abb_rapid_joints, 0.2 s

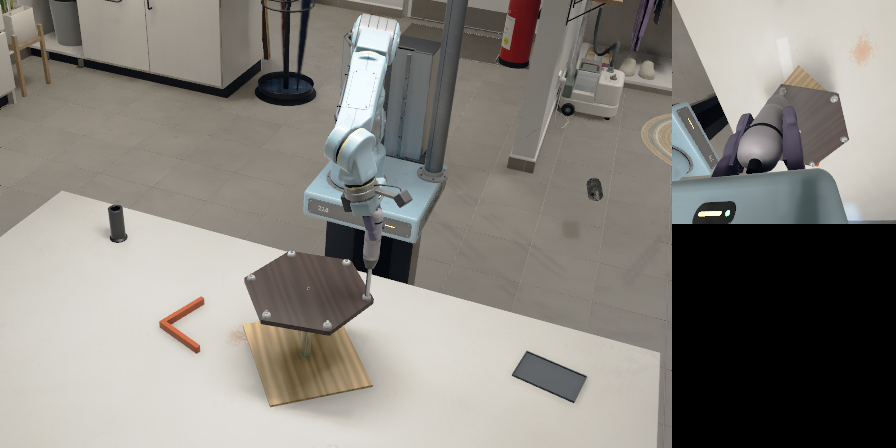R joints -23 33 -11 82 6 76 70, 596 214 383, -2 33 -95, 100 1 -1, 34. Torso joints 588. Base. Camera 1850 564 1266, -79 -27 -56, -36 93 6
MoveAbsJ [-22.5,32.6,-10.8,82.0,5.6,76.3,70.2], vmax, fine, tool0;
g_MoveTo 34.0;
Set_torso [588.3];
Set_base [0.0,0.0,0.0];

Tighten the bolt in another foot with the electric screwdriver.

MoveAbsJ [-22.7,32.8,-10.9,82.2,5.5,75.8,70.5], vmax, fine, tool0;
g_MoveTo 0.5;
